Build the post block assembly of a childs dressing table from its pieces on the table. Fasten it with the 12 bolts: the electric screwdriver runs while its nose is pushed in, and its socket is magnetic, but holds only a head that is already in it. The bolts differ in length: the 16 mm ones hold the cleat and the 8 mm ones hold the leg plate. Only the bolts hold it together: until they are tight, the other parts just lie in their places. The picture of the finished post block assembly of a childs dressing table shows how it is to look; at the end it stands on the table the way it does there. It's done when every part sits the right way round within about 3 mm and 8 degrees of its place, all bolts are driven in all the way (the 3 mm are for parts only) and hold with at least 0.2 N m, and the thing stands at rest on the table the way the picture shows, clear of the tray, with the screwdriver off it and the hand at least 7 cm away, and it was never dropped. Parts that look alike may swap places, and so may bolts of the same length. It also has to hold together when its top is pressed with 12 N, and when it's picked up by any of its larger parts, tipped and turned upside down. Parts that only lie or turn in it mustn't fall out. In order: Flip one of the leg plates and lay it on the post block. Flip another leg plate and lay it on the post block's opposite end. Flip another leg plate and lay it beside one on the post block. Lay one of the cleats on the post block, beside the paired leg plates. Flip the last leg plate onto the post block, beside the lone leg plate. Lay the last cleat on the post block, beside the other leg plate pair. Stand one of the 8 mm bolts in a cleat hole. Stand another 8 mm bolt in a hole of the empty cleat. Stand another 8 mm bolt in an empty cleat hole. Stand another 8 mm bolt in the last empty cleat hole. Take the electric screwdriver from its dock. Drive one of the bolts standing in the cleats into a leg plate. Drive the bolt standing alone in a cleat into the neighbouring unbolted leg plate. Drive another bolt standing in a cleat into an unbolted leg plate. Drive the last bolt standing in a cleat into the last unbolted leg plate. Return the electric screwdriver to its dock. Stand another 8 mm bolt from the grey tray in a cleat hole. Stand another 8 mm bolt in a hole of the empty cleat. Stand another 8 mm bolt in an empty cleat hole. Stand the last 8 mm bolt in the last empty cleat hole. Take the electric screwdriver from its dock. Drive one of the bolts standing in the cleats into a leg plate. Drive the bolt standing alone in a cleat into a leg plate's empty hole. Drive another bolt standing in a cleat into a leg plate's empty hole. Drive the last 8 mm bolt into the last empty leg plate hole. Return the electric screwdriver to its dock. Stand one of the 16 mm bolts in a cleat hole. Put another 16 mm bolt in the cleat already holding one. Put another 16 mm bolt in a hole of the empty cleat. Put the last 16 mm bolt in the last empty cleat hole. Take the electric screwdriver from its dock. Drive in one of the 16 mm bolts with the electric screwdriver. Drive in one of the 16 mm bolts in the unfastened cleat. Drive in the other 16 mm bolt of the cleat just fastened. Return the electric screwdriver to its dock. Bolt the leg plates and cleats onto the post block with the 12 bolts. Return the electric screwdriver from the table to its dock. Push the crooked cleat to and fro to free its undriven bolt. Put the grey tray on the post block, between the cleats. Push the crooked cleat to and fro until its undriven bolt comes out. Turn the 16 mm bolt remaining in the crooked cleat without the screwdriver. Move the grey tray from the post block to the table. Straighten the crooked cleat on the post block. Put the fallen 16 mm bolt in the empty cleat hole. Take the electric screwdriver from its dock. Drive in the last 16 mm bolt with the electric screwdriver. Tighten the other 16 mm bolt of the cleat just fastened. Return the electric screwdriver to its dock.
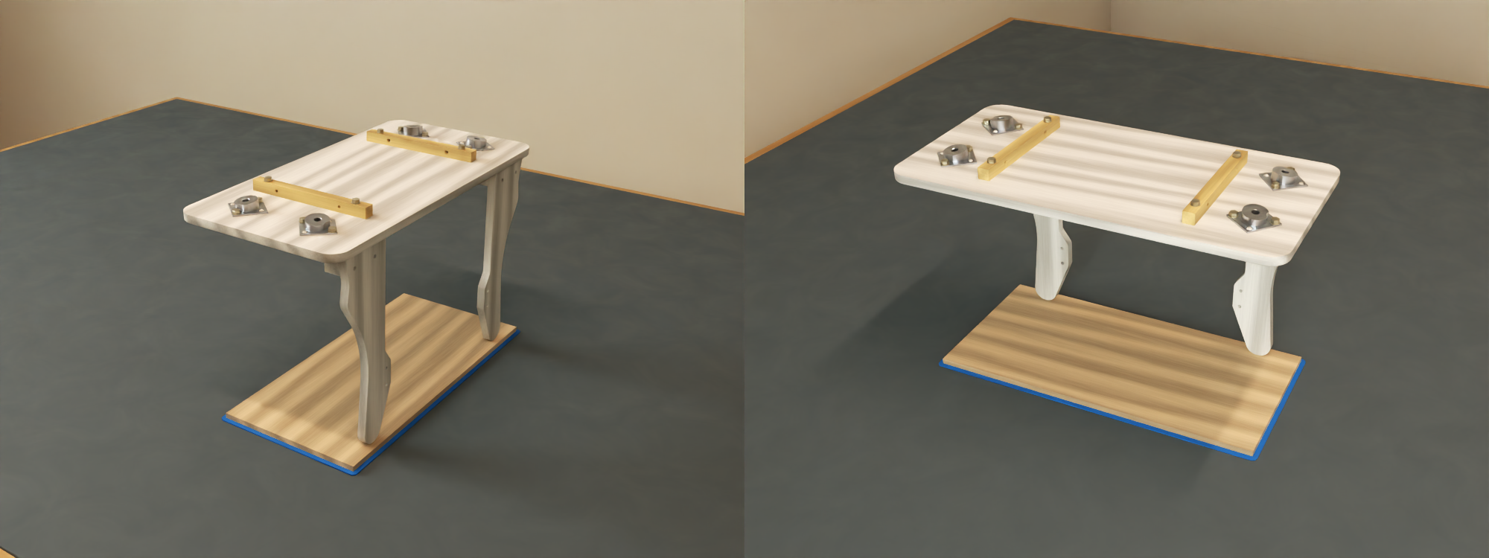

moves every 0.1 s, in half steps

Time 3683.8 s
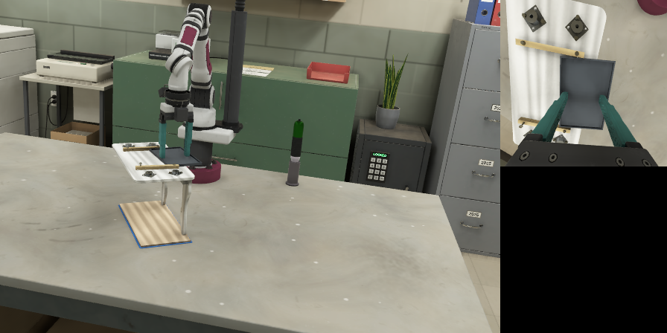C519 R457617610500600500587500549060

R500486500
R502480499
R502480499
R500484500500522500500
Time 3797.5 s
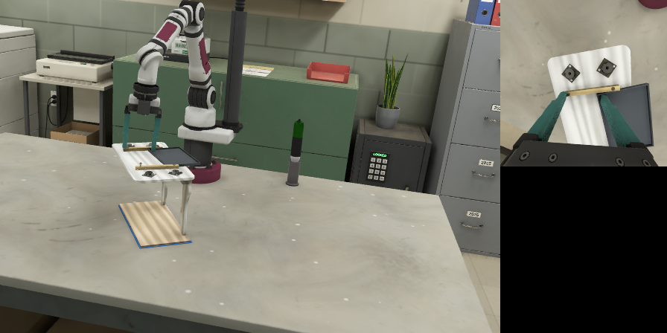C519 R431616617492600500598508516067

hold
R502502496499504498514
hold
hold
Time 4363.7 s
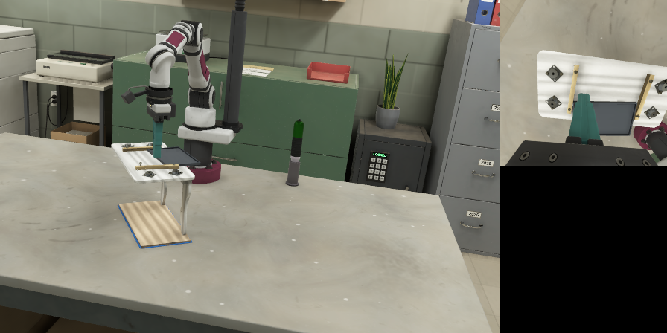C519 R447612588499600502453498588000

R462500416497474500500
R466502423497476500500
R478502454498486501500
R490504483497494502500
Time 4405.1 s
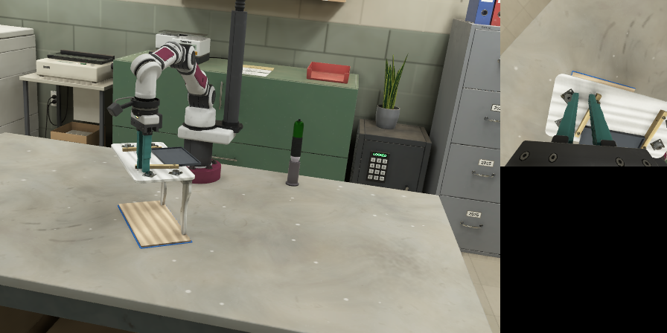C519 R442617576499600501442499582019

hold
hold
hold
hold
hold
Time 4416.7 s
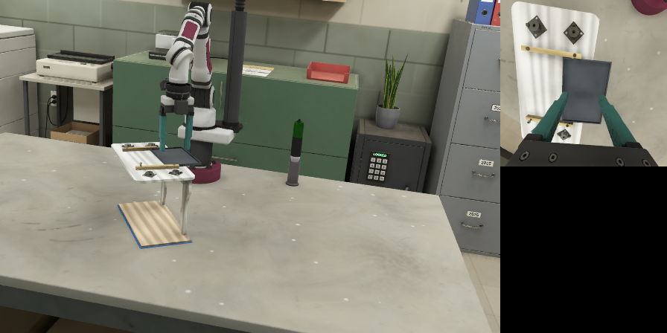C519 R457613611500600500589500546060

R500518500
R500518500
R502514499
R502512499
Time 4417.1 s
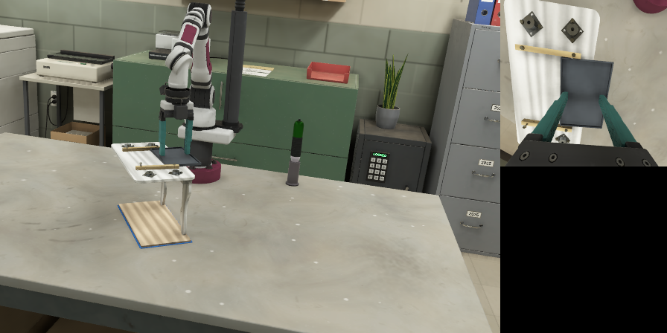C519 R457616611500600500589500546060

R502510499
hold
hold
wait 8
R500500500500500500520
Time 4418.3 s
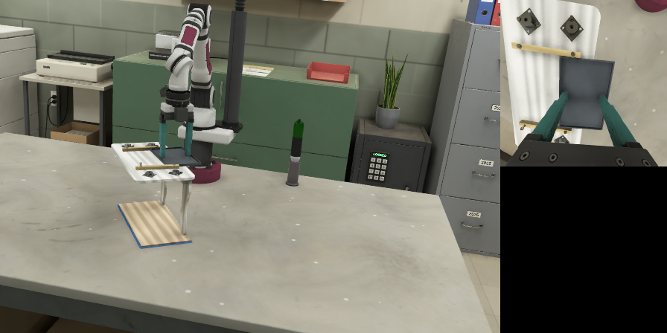C519 R457617610500600500589500546060

hold
hold
hold
hold
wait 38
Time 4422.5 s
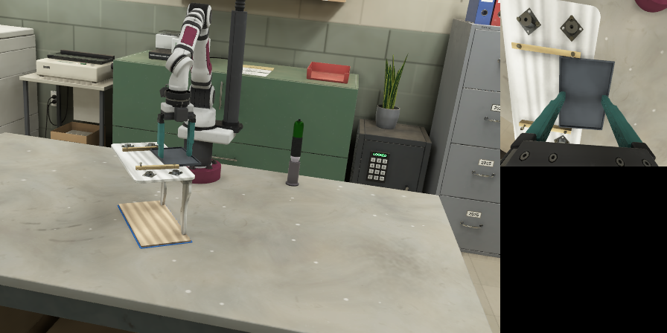C519 R457617610500600500589500546070

hold
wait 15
R499500498
R496500498500496500500
R495500496500492500500
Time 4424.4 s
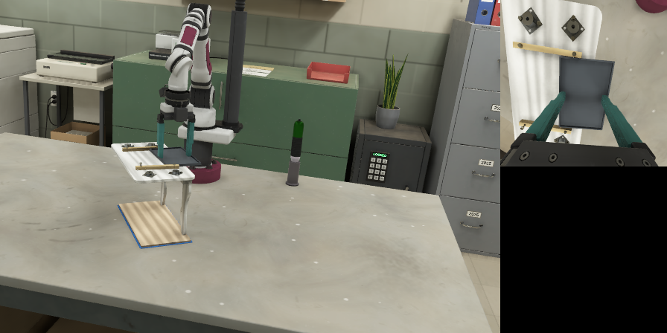C519 R457617610500600500588500548070

R493500498500490500500
R493500498500492500500
R494500499500492500500
R494500499500492500500
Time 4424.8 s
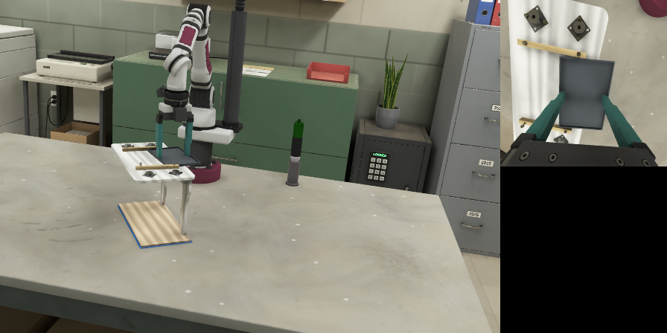C519 R456617610500600500586500551070

hold
hold
hold
hold
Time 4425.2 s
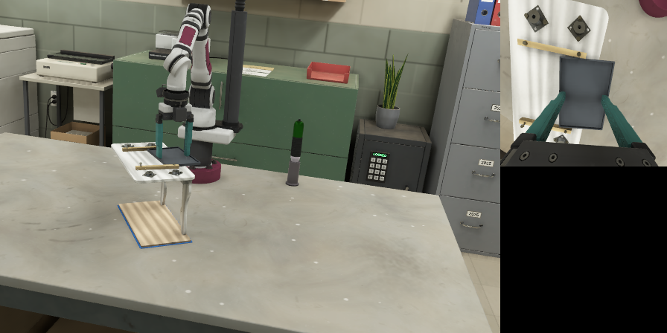C519 R456617610500600500586500551070

hold
hold
hold
R496500501
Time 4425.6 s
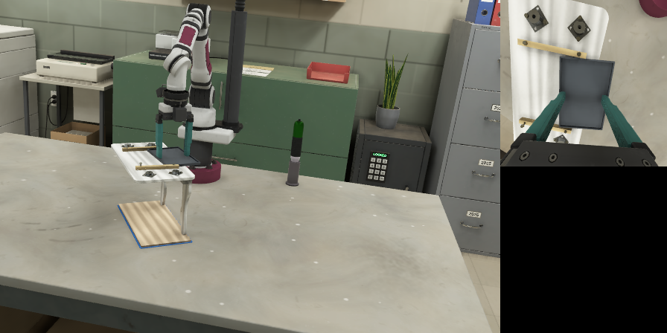C519 R456617610500600500586500551070

hold
hold
hold
R496500501500494500489
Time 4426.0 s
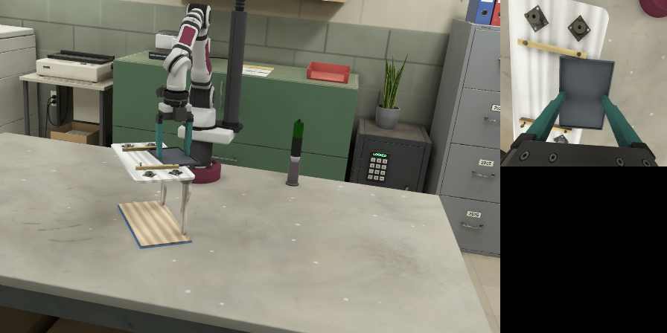C519 R456617610500600500586500551070

hold
hold
hold
R500500500500496500500
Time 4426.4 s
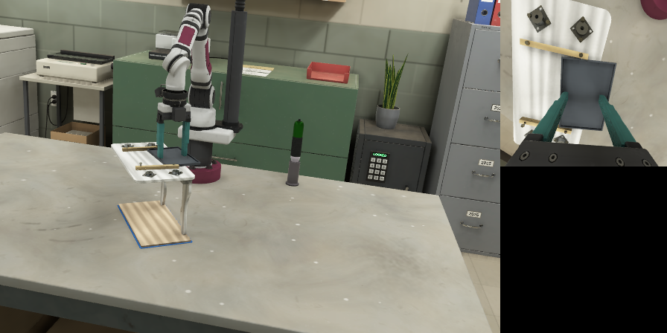C519 R456617610500600500585500553059

R500494500
R500486500
R500480500
R500478500
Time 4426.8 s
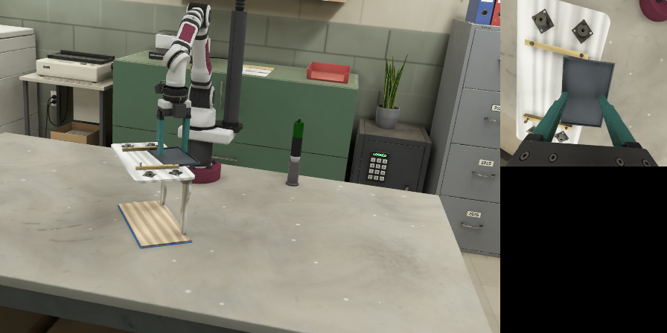C519 R456614610500600500585500553059

R500484500500472500500
R500492500500428500460
R500498500500398500460
R500500500500388500460
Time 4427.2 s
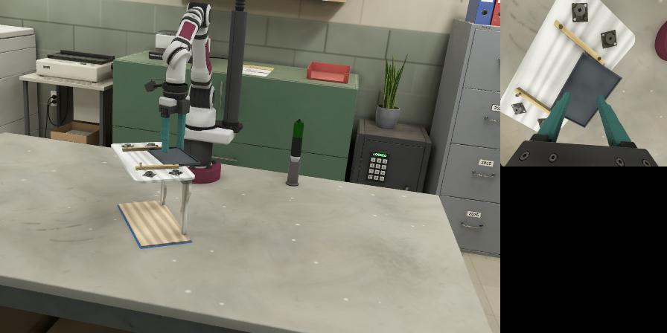C519 R456613610500600501546499589044

R500502500500386500460
R499500498498388501463
R491500477498410501500
R478500447500440500500
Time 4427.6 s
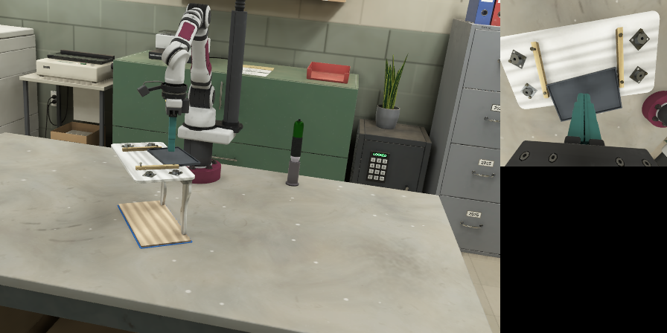C519 R455613608500600501481499598000

R468500427500464500500
R463500420498472501500
R465502419498472501500
R466502418498472501500
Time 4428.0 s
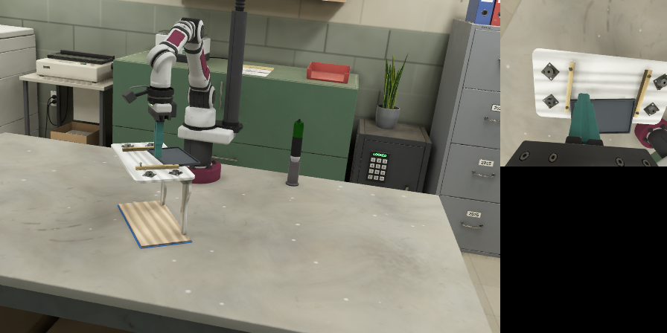C519 R448613592499600502458498591000

R468500417497472500500
R468500417497472500500
R475500439497480500500
R489502471
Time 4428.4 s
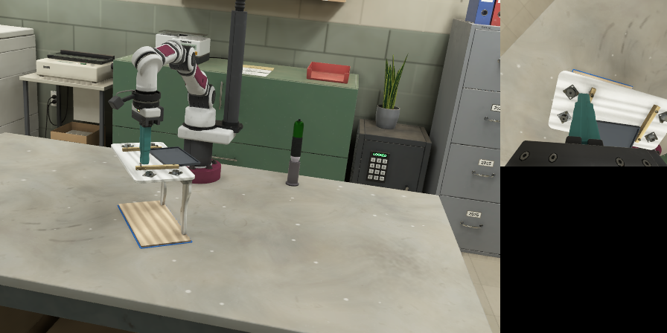C519 R442613576500600502441498581000

R496506491
R499514498498500501500
R500516500
R500514500
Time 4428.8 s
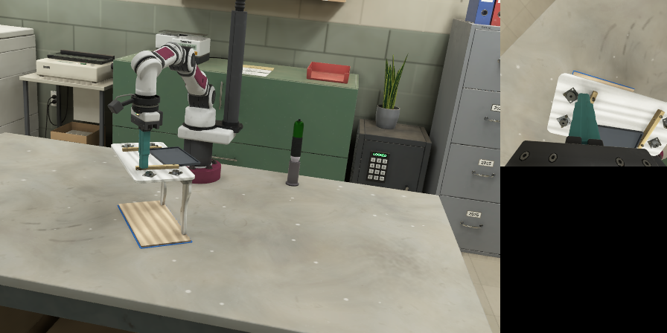C519 R442615576499600501441499581000

R500512500
R499510498
hold
R500502500
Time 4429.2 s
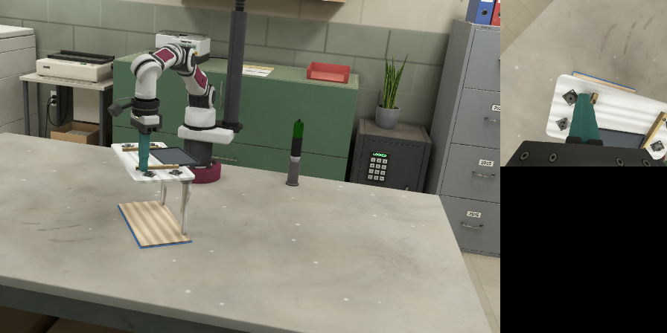C519 R442617576499600501441499581000

hold
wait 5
R500500500500500500528
hold
R498500501
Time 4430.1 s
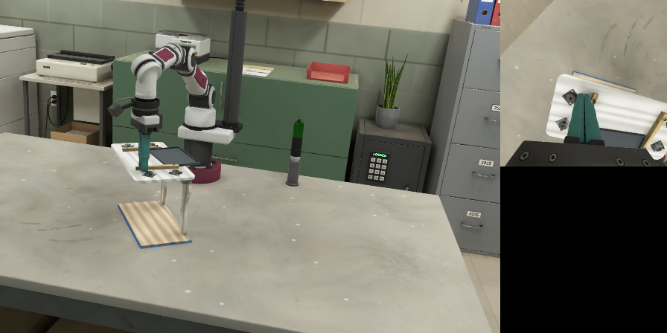C519 R442617576499600501441499581007

hold
hold
hold
hold
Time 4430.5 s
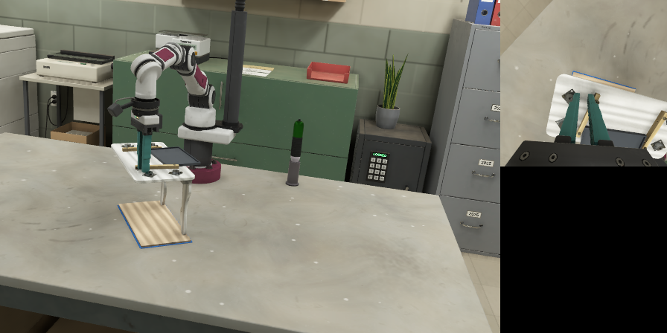C519 R442617576499600501442499581014

hold
hold
hold
hold
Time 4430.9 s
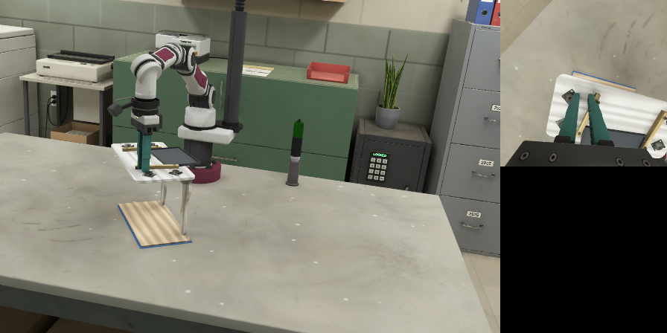C519 R442617576499600501442499582015

hold
hold
hold
hold
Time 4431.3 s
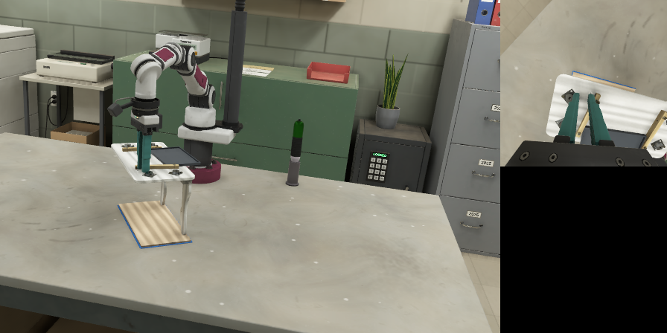C519 R442617576499600501442499582016

hold
hold
hold
hold
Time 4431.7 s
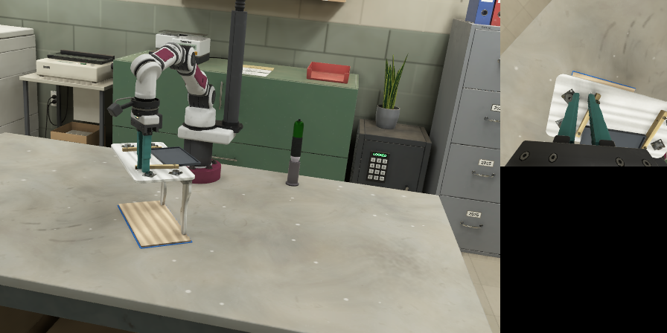C519 R442617576499600501442499582017

hold
hold
hold
hold
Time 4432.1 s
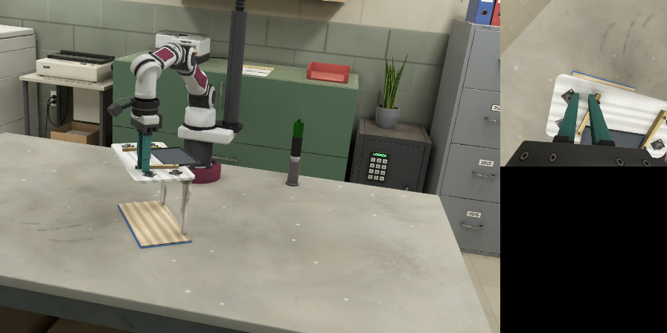C519 R442617576499600501442499582017

hold
hold
hold
hold
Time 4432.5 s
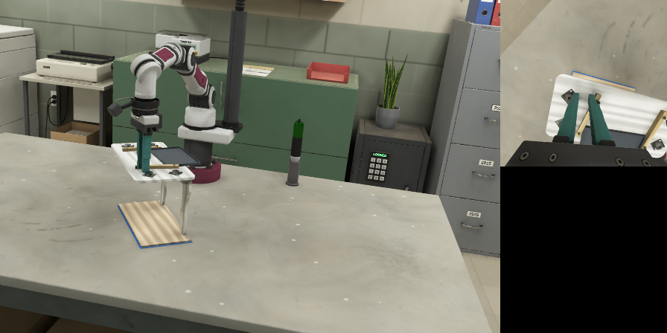C519 R442617576499600501442499582017

hold
hold
hold
hold
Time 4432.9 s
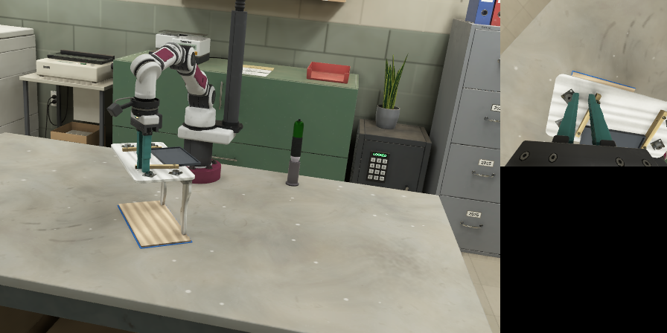C519 R442617576499600501442499582018

hold
hold
hold
hold
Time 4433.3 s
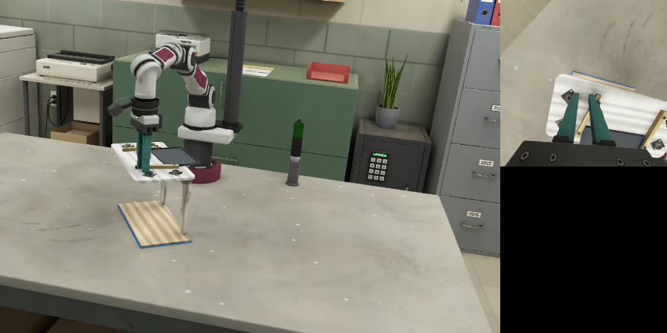C519 R442617576499600501442499582018

hold
hold
hold
hold
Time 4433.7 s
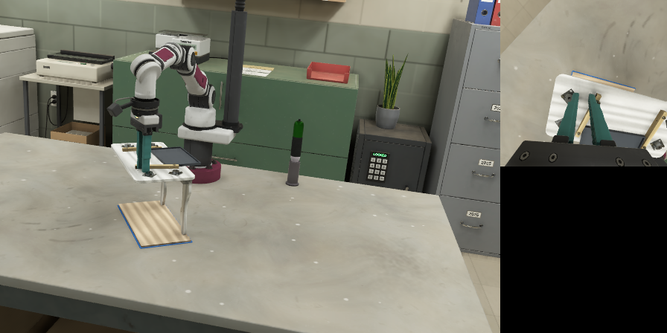C519 R442617576499600501442499582018

hold
hold
hold
hold
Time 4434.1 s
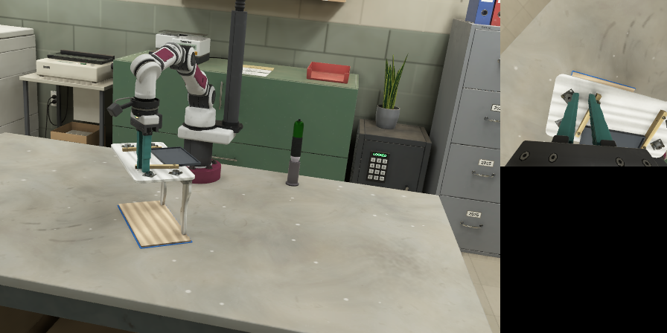C519 R442617576499600501442499582018

hold
hold
hold
hold
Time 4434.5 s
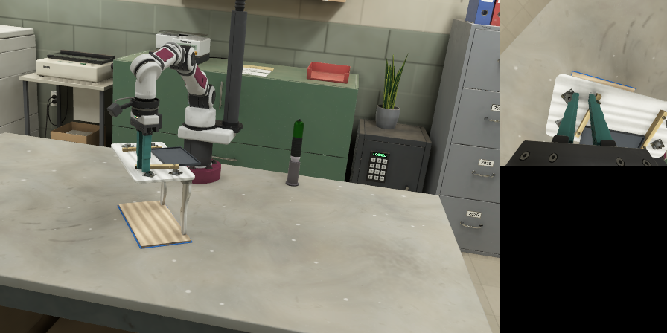C519 R442617576499600501442499582018

hold
hold
hold
hold
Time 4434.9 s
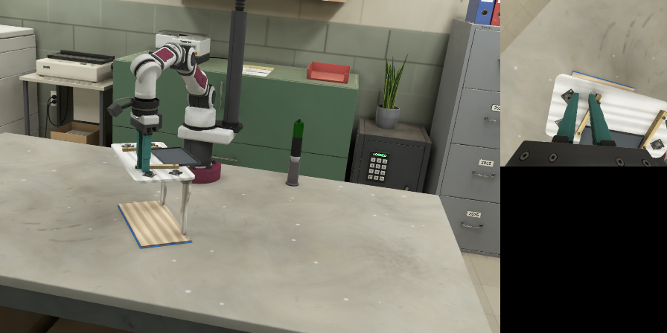C519 R442617576499600501442498582018

R500500497
R499500498
hold
R498500501
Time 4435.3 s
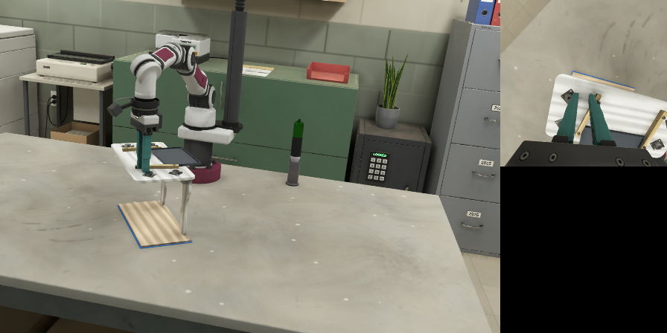C519 R442617576499600501442499582019

hold
hold
hold
hold
